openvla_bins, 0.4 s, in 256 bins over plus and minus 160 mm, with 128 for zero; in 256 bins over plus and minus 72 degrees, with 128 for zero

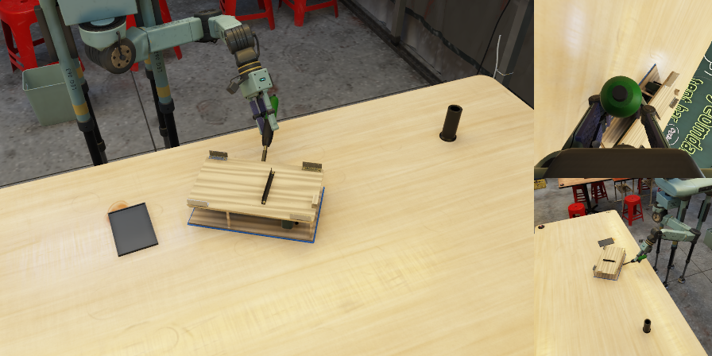R 7 -145 1426, 33 94 10, 50 -8 -87, 30. Base. Camera 1713, -3 -73 -68

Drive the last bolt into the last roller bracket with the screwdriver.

130 130 131 131 97 137 3 128 128 128
